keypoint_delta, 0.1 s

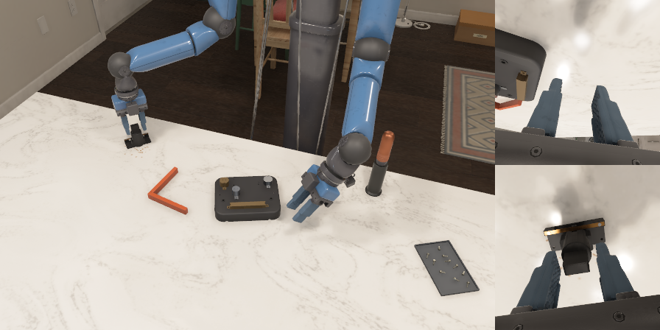R -364 847 1104, 0 100 0, 90 0 43, 42. L 123 834 735, -57 81 -15, 26 0 -97, 36. Base. Camera 1674, 0 68 74, 100 0 0

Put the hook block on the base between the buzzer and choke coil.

R500500500536500517464500483 L500500500500500500500500500 B500500500
